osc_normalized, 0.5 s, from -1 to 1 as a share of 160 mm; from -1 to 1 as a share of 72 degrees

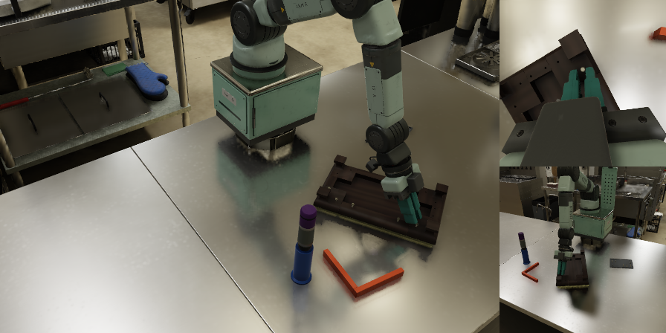R 546 51 56, 50 10 -86, 21 -98 0, 11. Camera 972 -709 882, -63 42 -65, 56 83 0

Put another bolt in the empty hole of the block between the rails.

[-0.285, 0.272, 0.170, -0.050, 0.224, 0.014, 0.66]
